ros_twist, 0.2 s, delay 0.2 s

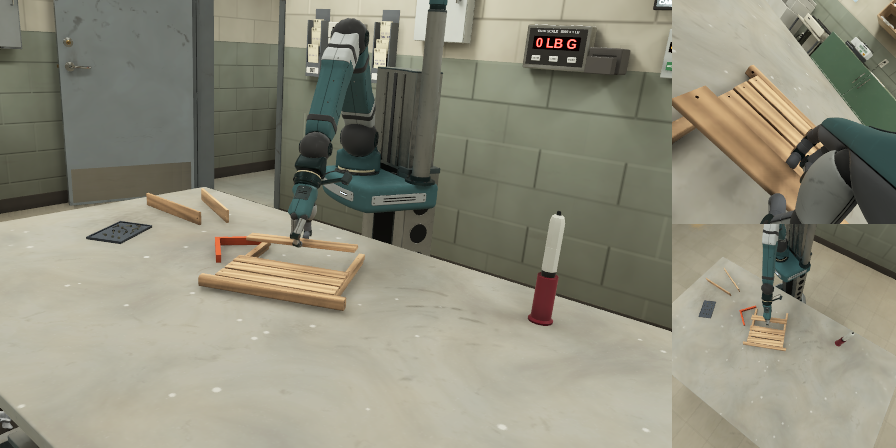R 410 416 53, 0 -1 -100, 66 76 0, 20, tips 16 23 106, 17 71 107, 7 45 62. Base. Camera 905 1599 501, -42 -86 -29, -90 42 6

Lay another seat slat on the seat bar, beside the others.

twist: {linear: {x: -0.003, y: 0.002, z: -0.056}, angular: {x: 0.00, y: 0.00, z: 0.00}}
gripper: {position: 0.005}
thumb: {thumb_x: 0.000, thumb_y: 0.000, thumb_z: 0.000}
index: {index_x: 0.000, index_y: 0.000, index_z: 0.000}
middle: {middle_x: 0.000, middle_y: 0.000, middle_z: 0.000}
cmd_vel: {linear: {x: 0.000, y: 0.000}, angular: {z: 0.00}}
